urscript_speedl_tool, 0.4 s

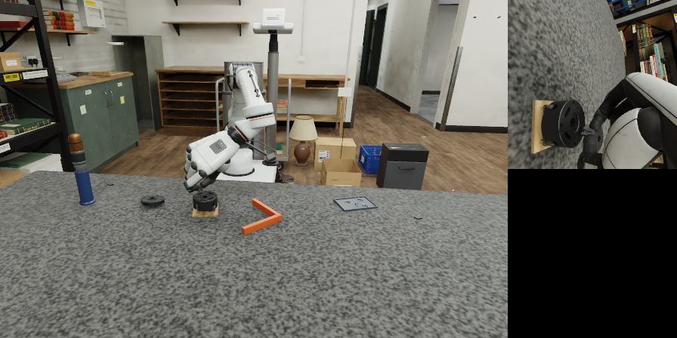R -173 420 910, -46 82 34, -63 -3 -78, 0, tips 26 51 154, 26 80 156, 9 64 89, -14 61 79, -31 60 72. Base. Camera 487, 0 36 93, 100 -1 0

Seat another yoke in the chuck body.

speedl(in_tool([-0.001, 0.000, -0.001, -0.01, 0.22, 0.01]), a=5)
rq_move(255)
set_thumb([0.000, 0.000, 0.000])
set_index([0.000, 0.000, 0.000])
set_middle([0.000, 0.000, 0.000])
set_ring([0.000, 0.000, 0.000])
set_little([0.000, 0.000, 0.000])
set_base([0.000, 0.000, 0.000])
